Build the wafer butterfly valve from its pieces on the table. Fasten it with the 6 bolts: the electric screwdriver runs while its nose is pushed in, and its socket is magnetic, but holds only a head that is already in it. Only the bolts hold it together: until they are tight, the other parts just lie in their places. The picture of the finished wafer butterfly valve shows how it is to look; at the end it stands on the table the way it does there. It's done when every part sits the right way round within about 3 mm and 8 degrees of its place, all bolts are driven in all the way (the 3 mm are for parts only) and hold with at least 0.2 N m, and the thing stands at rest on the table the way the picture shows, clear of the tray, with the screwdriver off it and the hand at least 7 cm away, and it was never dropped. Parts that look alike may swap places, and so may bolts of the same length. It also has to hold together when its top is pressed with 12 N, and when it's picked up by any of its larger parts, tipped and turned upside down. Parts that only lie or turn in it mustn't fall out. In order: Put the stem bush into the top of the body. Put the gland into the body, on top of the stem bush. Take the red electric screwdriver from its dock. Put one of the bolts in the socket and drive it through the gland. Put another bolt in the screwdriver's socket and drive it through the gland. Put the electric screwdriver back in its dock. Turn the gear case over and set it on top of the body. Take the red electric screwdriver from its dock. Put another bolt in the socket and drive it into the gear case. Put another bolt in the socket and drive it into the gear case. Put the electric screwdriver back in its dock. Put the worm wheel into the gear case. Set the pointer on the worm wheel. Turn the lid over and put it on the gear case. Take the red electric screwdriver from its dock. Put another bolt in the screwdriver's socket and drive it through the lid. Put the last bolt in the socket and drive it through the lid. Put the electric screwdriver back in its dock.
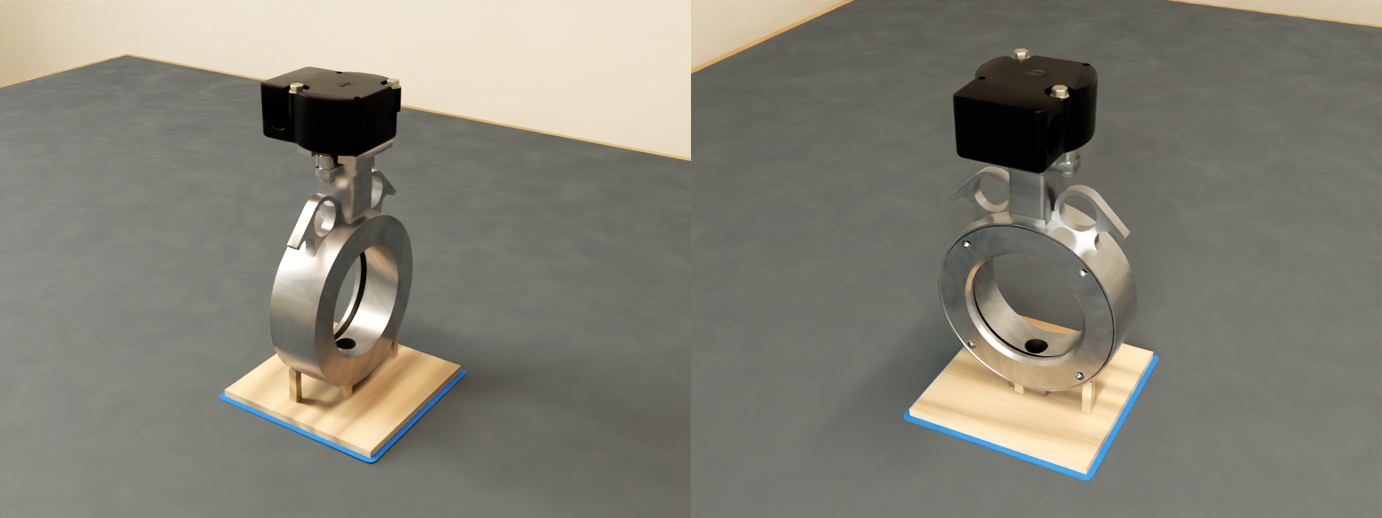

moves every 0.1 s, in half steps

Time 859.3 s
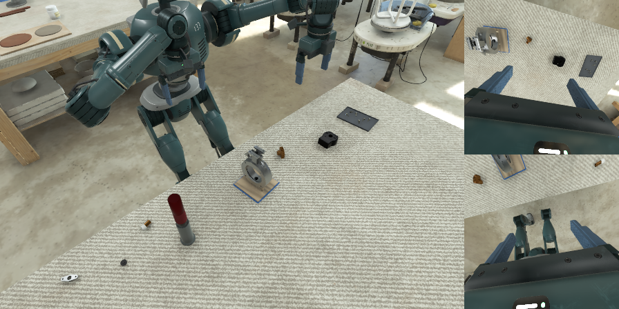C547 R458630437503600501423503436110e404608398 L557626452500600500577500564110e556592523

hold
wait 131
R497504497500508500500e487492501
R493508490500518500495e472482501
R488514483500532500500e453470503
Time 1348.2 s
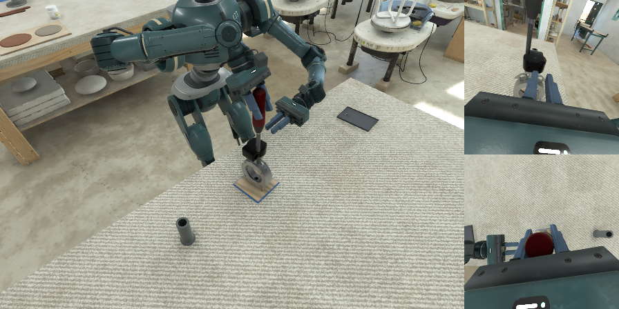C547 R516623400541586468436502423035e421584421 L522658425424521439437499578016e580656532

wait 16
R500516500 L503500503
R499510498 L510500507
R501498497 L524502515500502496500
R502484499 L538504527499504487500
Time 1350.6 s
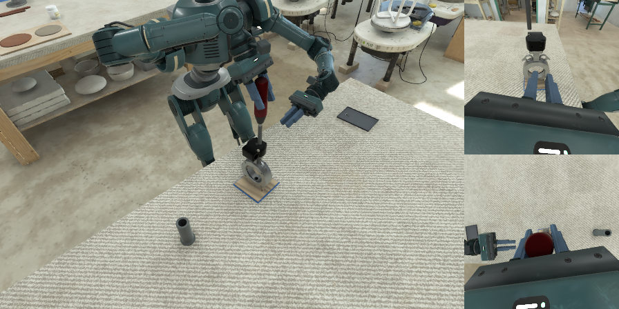C547 R518616404541586469436502423035e424580423 L538663437428538443445518582016e588650543

R536468567e538466516 L573534557492518453500
R539472573 L573534557493520455500
R533478564 L574534559495522454503
R523484547 L576534558497524453500
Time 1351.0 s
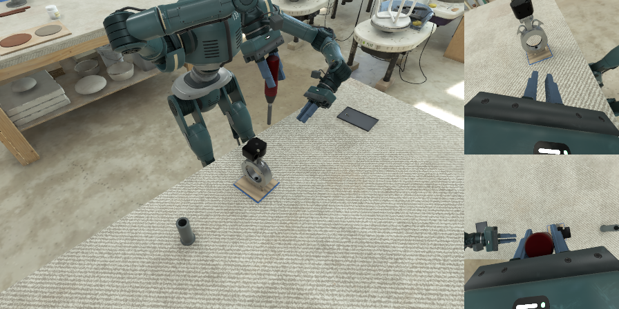C547 R526610419540586468436502423035e432574426 L555671450437560450468539587017e592644552

R511490526 L575534556498526455497
R504494509 L576534558498528457500
L576532558499528459500
L576532558502530460500
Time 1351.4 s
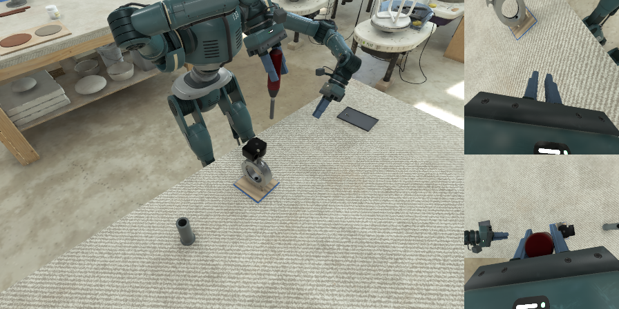C547 R528609422541586468436502423035e435572427 L572678463451578460502546589014e595639560

L576534558504532461500
L578532557505534463500
L579530559505536463503
L579532559508536464500
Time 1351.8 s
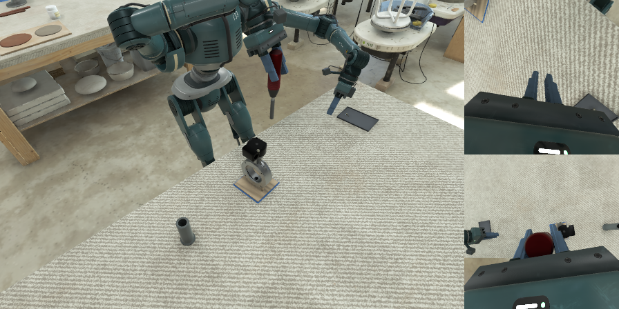C547 R528609422541586469436502423035e434572427 L589685477467591474537538585015e596636564

L579532559511536466500e504482514
L577530560512538468496
L576528558512540468495
L576528558515538469500
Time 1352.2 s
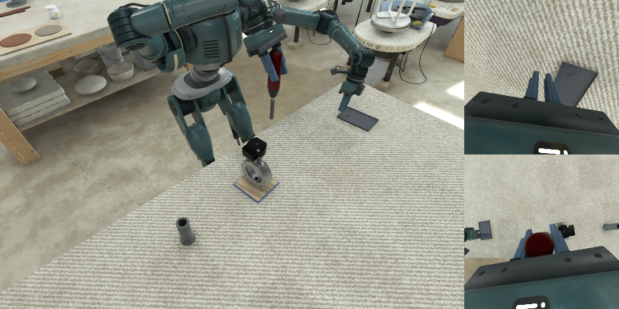C547 R528609422541586469436502423035e434572427 L607692490486598489567518572012e596633568

L569530552515534474500
L555536539512526482500
L535538524508516488500
L515530509504508494500
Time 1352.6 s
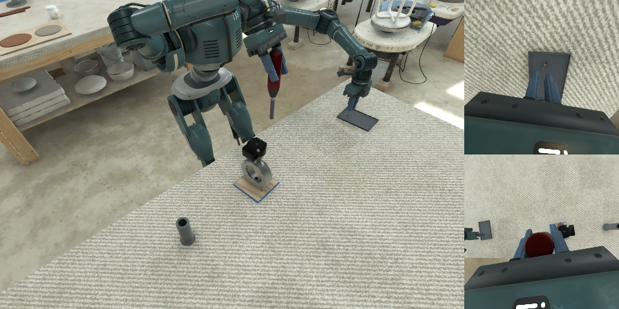C547 R528609422541586469436502423035e434572427 L619700499499600499582501557012e596633569

L503518501
hold
hold
hold
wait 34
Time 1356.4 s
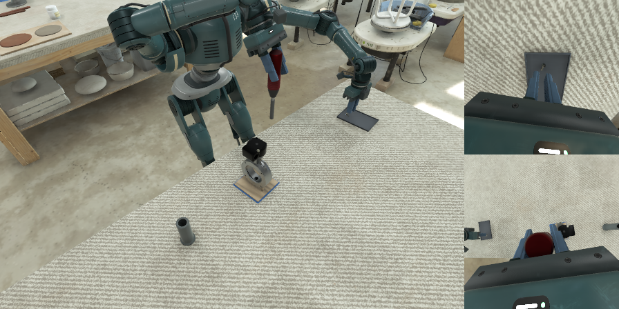C547 R528609422541586469436502423035e434572427 L620702499500600500583500556012e596634568

L500506500
L500512500
L498520501
L498524501
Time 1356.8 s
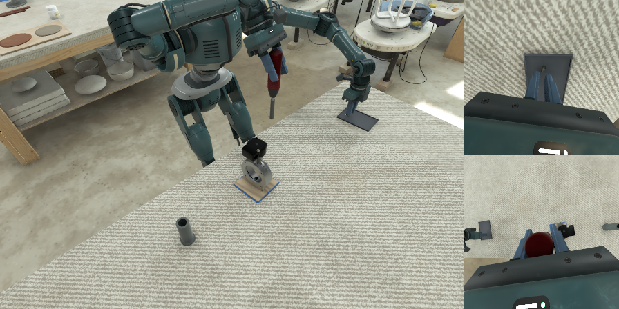C547 R528609422541586469436502423035e434572427 L620705499500600500583500556012e596635568

L500524500
L500520500
L500514500
L502508499
